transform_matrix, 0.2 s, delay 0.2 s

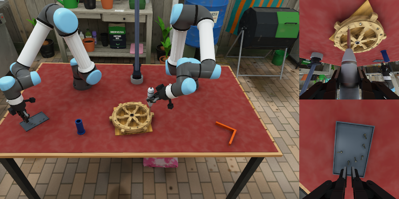R 484 -671 51, -1 0 -100, 59 81 -1, 10. L 458 95 211, -44 -62 -65, 81 -59 1, 37. Camera 1388 25 1001, -76 5 -65, 3 100 4
right matrix: -0.809 0.588 -0.007 0.484 0.588 0.809 -0.004 -0.671 0.003 -0.007 -1.000 0.051; gripper: 0.010
left matrix: 0.394 0.806 -0.442 0.458 0.520 -0.592 -0.616 0.095 -0.758 0.013 -0.652 0.211; gripper: 0.037

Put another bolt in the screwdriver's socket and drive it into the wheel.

right matrix: -0.814 0.581 0.001 0.484 0.581 0.814 -0.007 -0.672 -0.005 -0.005 -1.000 0.034
left matrix: 0.394 0.805 -0.443 0.459 0.520 -0.593 -0.615 0.095 -0.758 0.012 -0.652 0.204; gripper: 0.027
